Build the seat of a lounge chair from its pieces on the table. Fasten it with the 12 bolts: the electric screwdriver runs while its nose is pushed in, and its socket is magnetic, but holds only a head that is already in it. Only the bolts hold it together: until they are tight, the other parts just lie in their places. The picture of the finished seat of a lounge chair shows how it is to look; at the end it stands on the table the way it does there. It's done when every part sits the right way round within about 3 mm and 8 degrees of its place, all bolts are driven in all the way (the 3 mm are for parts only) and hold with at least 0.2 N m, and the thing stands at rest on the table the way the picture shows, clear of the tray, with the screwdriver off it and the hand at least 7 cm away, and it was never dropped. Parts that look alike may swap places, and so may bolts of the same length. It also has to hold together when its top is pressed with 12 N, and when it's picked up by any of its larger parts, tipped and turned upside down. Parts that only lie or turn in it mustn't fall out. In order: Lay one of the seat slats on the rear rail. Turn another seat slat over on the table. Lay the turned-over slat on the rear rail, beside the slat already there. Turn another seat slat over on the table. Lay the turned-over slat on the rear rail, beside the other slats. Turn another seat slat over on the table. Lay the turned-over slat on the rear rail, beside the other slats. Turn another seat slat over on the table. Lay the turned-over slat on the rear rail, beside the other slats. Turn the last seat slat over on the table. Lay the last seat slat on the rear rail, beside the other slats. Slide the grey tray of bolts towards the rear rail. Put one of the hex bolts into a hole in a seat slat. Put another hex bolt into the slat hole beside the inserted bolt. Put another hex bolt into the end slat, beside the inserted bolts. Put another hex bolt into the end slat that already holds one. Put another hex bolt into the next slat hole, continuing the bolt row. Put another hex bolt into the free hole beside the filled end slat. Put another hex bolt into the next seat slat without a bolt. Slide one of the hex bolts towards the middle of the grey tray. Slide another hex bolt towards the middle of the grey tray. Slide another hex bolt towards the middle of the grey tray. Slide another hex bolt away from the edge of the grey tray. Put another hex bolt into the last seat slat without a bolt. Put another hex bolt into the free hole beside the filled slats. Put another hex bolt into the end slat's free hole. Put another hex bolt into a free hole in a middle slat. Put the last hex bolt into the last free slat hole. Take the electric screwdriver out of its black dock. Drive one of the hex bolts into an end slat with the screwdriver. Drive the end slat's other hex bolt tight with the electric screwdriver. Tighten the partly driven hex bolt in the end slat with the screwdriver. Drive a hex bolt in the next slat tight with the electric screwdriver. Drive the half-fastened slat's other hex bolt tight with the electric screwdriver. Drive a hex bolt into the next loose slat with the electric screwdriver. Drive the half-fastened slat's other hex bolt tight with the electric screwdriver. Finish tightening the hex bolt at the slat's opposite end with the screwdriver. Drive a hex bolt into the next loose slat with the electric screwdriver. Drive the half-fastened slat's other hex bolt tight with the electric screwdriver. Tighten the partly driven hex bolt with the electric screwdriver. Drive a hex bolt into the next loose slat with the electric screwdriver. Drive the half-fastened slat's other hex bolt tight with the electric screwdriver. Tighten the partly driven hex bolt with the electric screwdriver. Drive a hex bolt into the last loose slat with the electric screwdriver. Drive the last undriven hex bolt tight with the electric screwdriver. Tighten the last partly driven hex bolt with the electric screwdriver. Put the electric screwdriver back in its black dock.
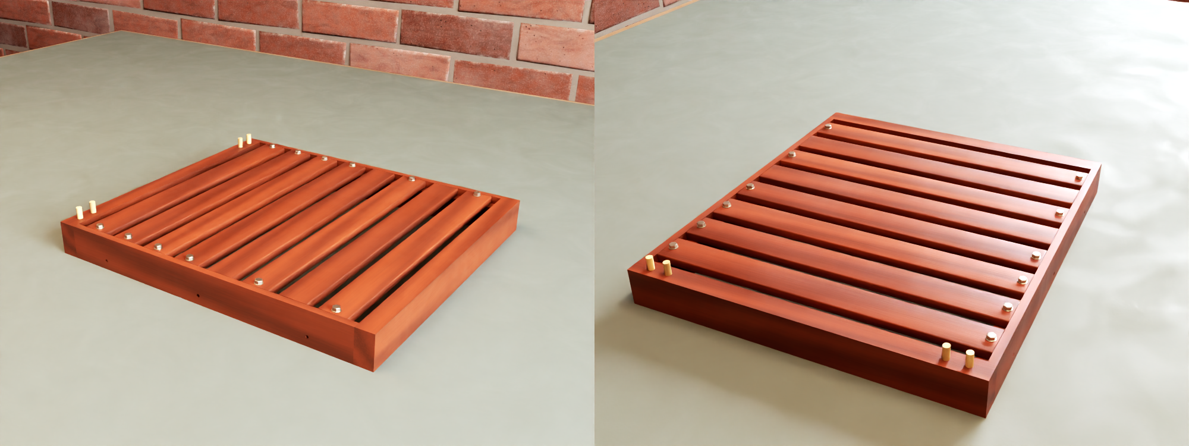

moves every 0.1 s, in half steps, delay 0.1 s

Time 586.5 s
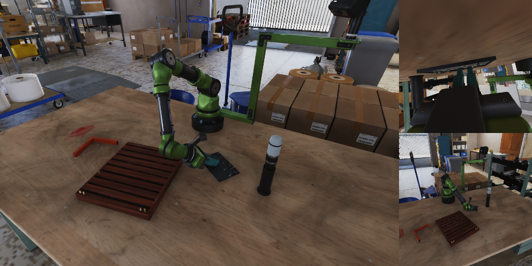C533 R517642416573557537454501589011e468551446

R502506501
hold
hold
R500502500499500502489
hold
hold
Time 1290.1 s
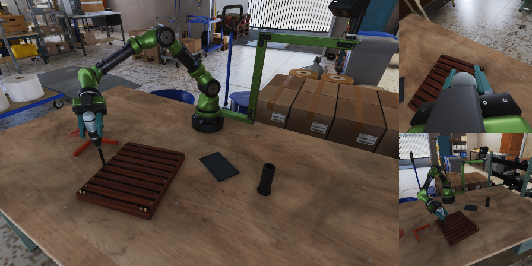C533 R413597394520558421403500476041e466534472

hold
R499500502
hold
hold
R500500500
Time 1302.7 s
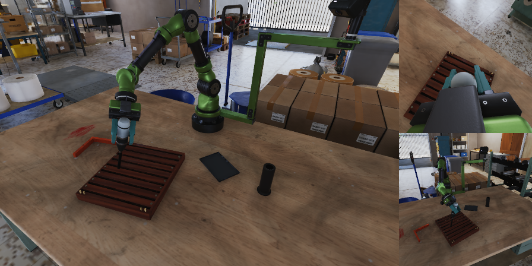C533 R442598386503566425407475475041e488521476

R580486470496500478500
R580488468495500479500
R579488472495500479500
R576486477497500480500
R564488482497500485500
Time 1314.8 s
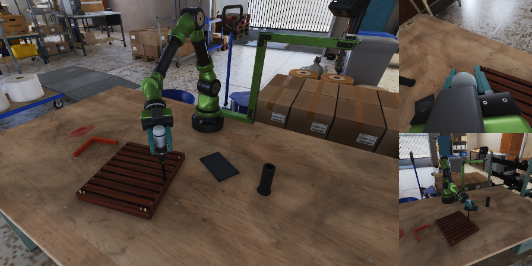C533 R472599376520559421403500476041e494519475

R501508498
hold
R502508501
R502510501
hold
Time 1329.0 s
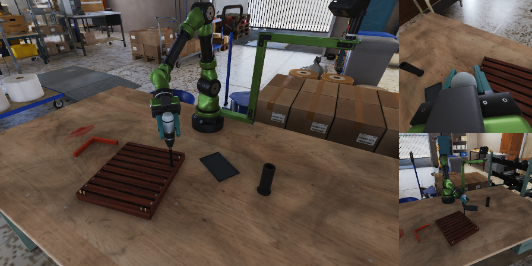C533 R477596392520558421403500475041e503515486

R500500500
hold
hold
R500498500
hold
R500500500
hold
R500500500
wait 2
R500500500
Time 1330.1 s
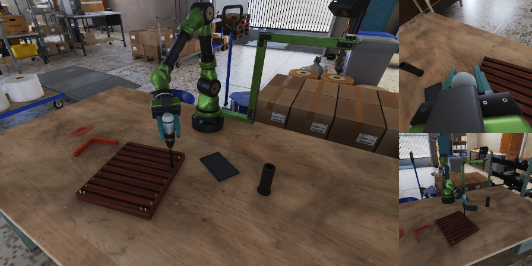C533 R477597392520558421403500475041e503515486

hold
hold
R500502500
hold
hold
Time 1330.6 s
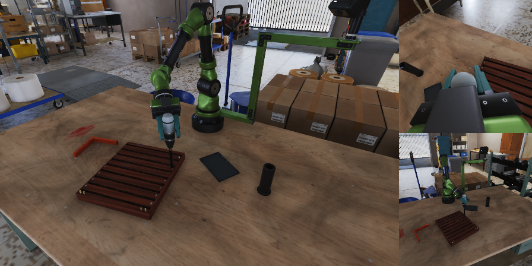C533 R477597392520558421403500475041e503515486

R501502503
hold
hold
hold
hold
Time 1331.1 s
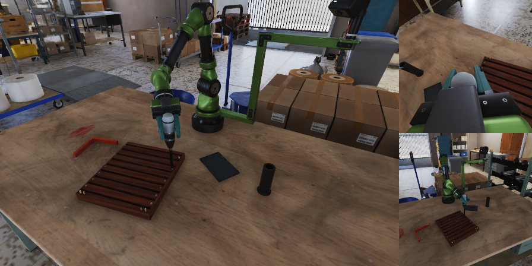C533 R477597392520558421403500475041e503515486

hold
hold
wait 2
R500502500
hold
hold
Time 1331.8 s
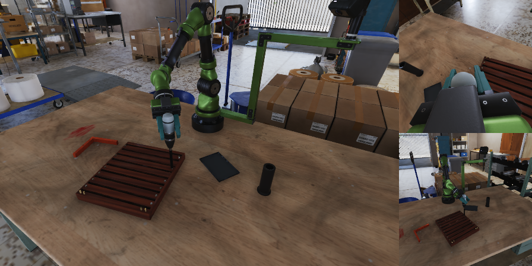C533 R477597392520558421403500475041e503515486

hold
hold
hold
hold
hold
R502500501
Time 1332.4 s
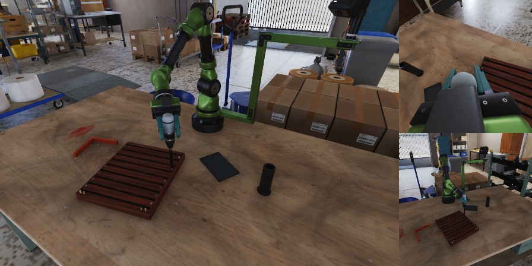C533 R477597392520558421403500475041e503515486

hold
R502496501
R501490498
R498486499
R500484500
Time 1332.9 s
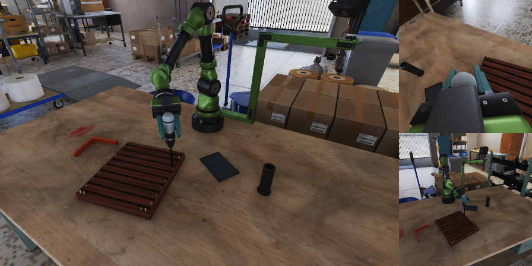C533 R477596392520558421403500475041e503515486

R500486500
R500490500
hold
hold
hold
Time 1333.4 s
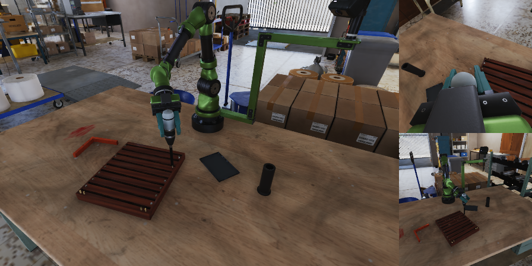C533 R477594392520558421403500475041e505515487

hold
hold
hold
hold
hold
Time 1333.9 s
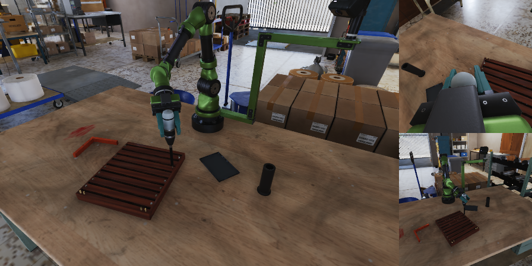C533 R477594392520558421403500475041e505515487

hold
hold
hold
hold
hold
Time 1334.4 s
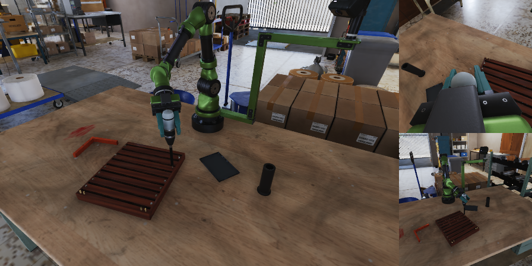C533 R477594392520558421403500475041e505515487

hold
hold
hold
hold
hold
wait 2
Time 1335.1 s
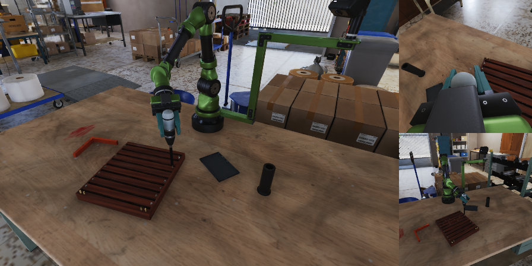C533 R477594392520558421403500475041e505515487

hold
hold
hold
hold
hold
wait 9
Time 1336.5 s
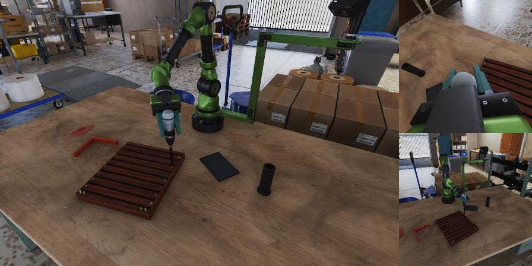C533 R477594392520558421403500475041e505515487

hold
hold
hold
hold
hold
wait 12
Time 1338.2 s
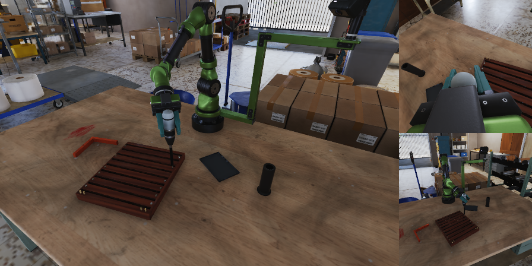C533 R477594392520558421403500475041e505515487

hold
hold
hold
hold
hold
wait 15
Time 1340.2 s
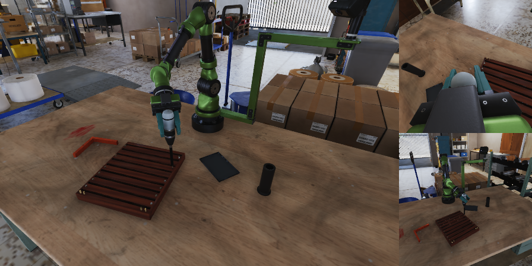C533 R477594392520558421403500475041e505515487

hold
hold
hold
hold
hold
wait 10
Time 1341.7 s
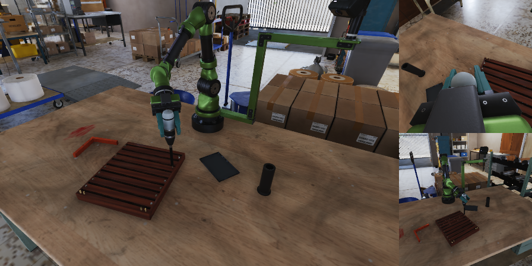C533 R477594392520558421403500475041e505515487

hold
hold
hold
hold
hold
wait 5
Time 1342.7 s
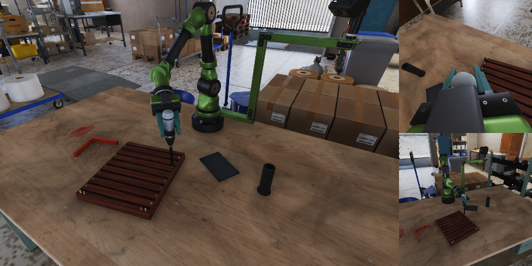C533 R477594392520558421403500475041e505515487

hold
hold
hold
hold
hold
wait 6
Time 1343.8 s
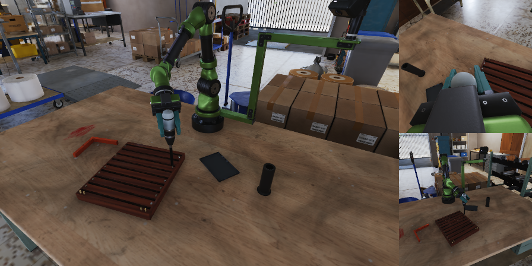C533 R477594392520558421403500475041e505515487

hold
hold
hold
hold
hold
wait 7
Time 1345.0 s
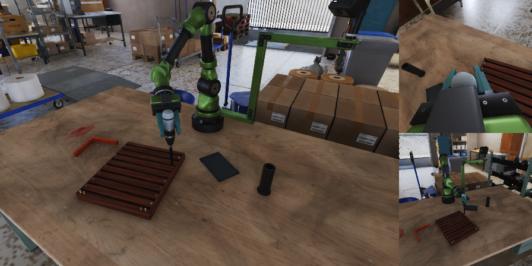C533 R477594392520558421403500475041e505515487

hold
hold
hold
hold
hold
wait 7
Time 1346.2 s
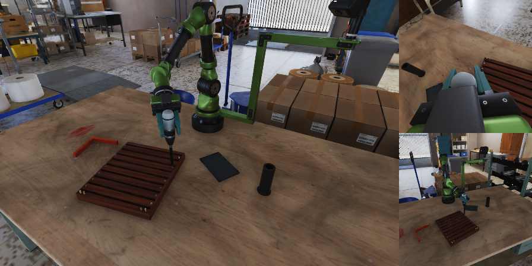C533 R477594392520558421403500475041e505515487

hold
hold
hold
hold
hold
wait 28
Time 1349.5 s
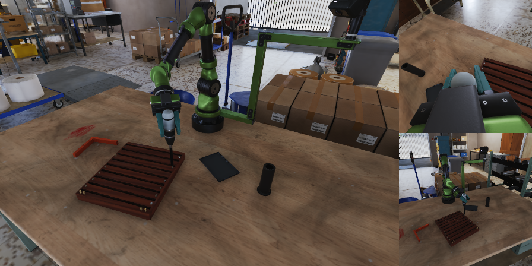C533 R477594392520558421403500475041e505515487

hold
hold
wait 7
R502500501
R502504501
R499504502
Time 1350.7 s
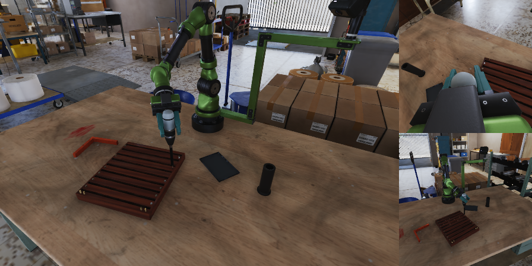C533 R478594392520558421403500475041e505515487

R499504502
hold
R500500500
hold
R500500500
hold
R499502502
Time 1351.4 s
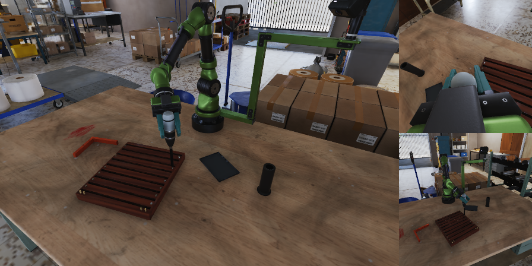C533 R478595392520558421403500475041e504515487

hold
hold
R500500500
hold
R500500500
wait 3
R502498501
hold
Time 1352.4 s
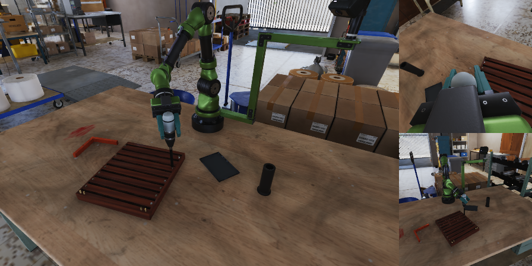C533 R477596392520558421403500475041e504515487

R500498500
hold
hold
hold
hold
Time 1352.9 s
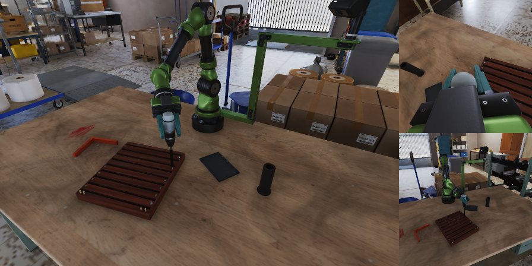C533 R477596392520558421403500475041e504515487

hold
R500500500
hold
R502502501
R501502503
R501502503
R499502502
R500502500
hold
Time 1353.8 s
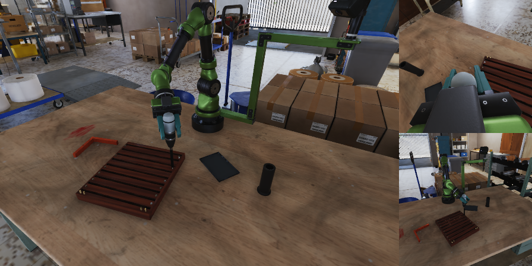C533 R478597392520558421403500475041e503515486

hold
hold
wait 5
R500500500
hold
hold
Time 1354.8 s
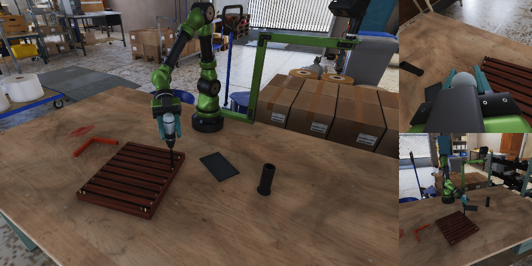C533 R478597392520558421403500475041e503515486

R500502500
hold
R500504500
hold
R500504500
R502506501
hold
R500506500
hold
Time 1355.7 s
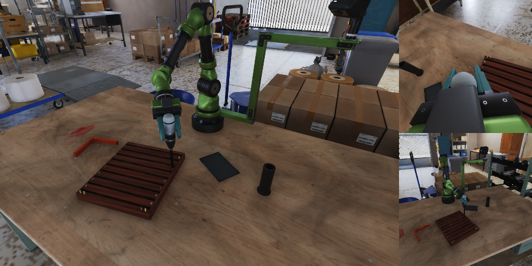C533 R478598392520558421403500475041e503515486

hold
R500506500
hold
R500506500
hold
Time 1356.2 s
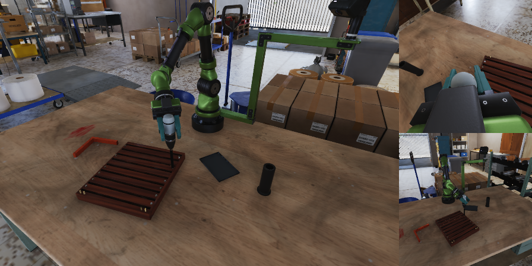C533 R478598392520558421403500475041e503515486

R500506500
R498506499
hold
hold
R500506500
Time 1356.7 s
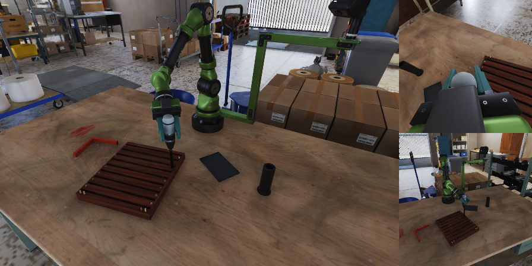C533 R477598392520558421403500475041e502516485

hold
hold
R502504501
hold
R502504501
